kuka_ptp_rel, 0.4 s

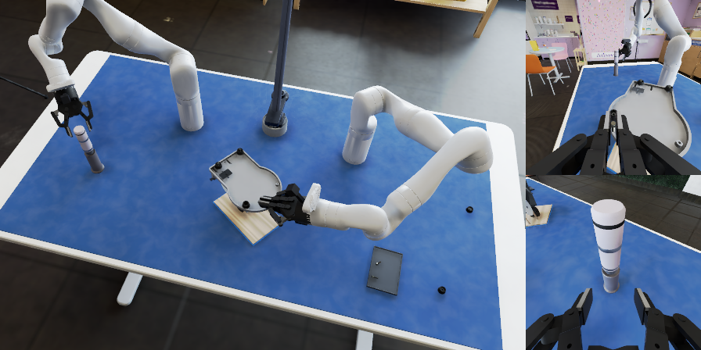R joints -64 44 27 101 -54 86 -21, 313 -647 147, 59 49 -64, 64 -77 0, 58. L joints -40 68 -69 92 -16 53 102, 512 88 255, -17 -94 -30, -98 17 0, 7. Camera 1166 220 1309, -57 -13 -81, -24 97 2

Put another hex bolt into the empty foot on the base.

L: PTP_REL {A1 4.06, A2 0.81, A3 -0.25, A4 2.17, A5 -0.73, A6 -6.21, A7 0.06}
L: GRIP(6.4)
